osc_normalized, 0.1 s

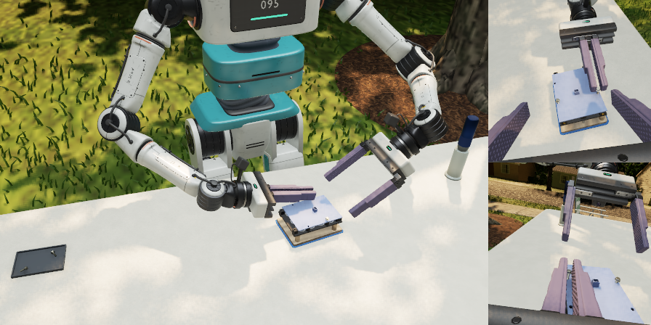R 419 8 72, 9 98 -20, 100 -9 2, 8. L 480 63 106, -6 -79 -61, -100 8 0, 128. Base. Camera 1190 -456 831, -75 28 -60, 35 94 0

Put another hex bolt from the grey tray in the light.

[0.000, 0.000, -0.006, 0.000, 0.000, 0.000, 1.00, 0.000, 0.000, 0.000, 0.000, 0.000, 0.000, -1.00, 0.000, 0.000, 0.000]
